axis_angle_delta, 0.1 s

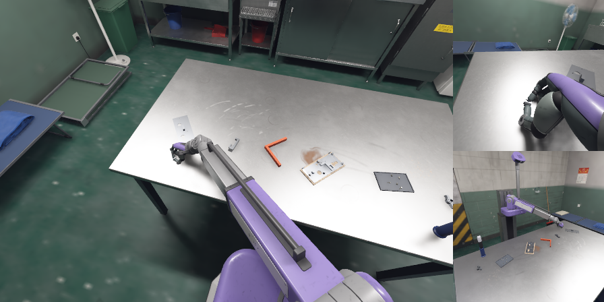R 495 609 -3, -40 30 -87, 60 80 0, 0, tips 18 34 104, 19 59 104, 7 34 79, -8 29 71, -17 31 63. Base. Head 17 55. Camera 25 194 894, 55 17 -82, 29 -96 0

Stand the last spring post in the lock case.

position: -0.1 0.0 0.2; rotation: -0.55 -0.84 0.00 4.6; thumb: 0.0 0.1 -0.1; index: 0.1 -0.3 -0.2; middle: 0.0 0.0 0.0; ring: 0.0 0.0 -0.1; little: 0.1 0.0 0.0
base: 0.0 0.0 0.0
